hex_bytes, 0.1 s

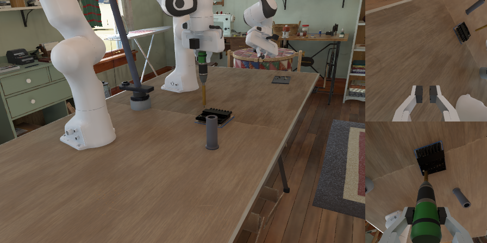R 67 226 1143, 0 100 1, 64 0 -76, 35. L 399 310 1551, -20 72 -66, -84 -48 -26, 11. Camera 1251, -2 39 92, 100 6 0

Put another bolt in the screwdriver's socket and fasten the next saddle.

7F4806872800800800AFB7C175A77E87A7A373DDDE
